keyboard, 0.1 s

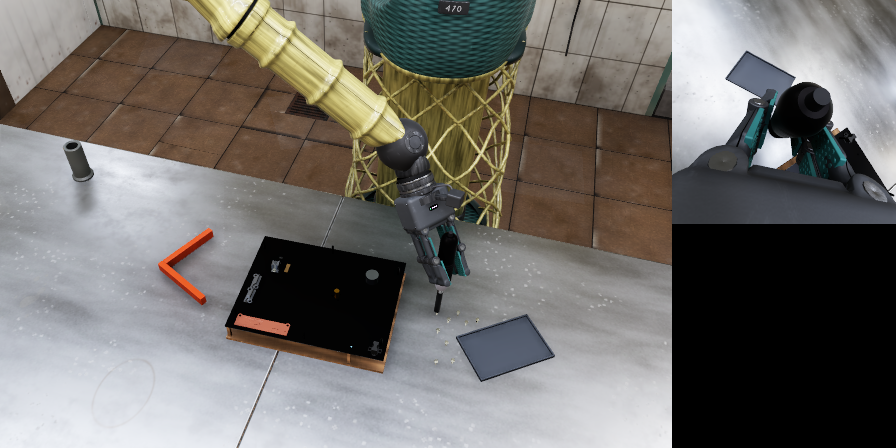R 190 862 705, 36 76 -54, -84 1 -54, 29. Base. Camera 1762, 0 73 69, 100 0 0

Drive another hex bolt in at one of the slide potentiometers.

> r3 w1 x29
